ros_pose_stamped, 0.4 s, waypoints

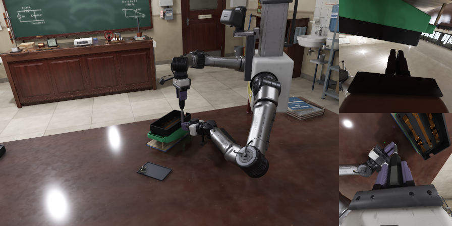R 449 179 303, 0 -1 -100, 54 -84 1, 29. L 440 185 131, 85 -49 -18, 50 86 1, 5. Base. Camera 248 1432 779, 19 -89 -41, -98 -19 -6
right_pose: {position: {x: 0.4494, y: 0.1787, z: 0.3030}, orientation: {x: 0.959, y: 0.283, z: 0.001, w: 0.005}}
right_gripper: {position: 0.0290}
left_pose: {position: {x: 0.4396, y: 0.1849, z: 0.1311}, orientation: {x: 0.204, y: 0.739, z: -0.162, w: 0.621}}
left_gripper: {position: 0.0048}
base: {forward: 0.0000, left: 0.0000, turn_left: 0.000}

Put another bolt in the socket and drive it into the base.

right_pose: {position: {x: 0.4497, y: 0.1790, z: 0.3022}, orientation: {x: 0.959, y: 0.282, z: 0.000, w: 0.004}}
right_gripper: {position: 0.0003}
left_pose: {position: {x: 0.4413, y: 0.1833, z: 0.1317}, orientation: {x: 0.189, y: 0.705, z: -0.180, w: 0.660}}
left_gripper: {position: 0.0065}
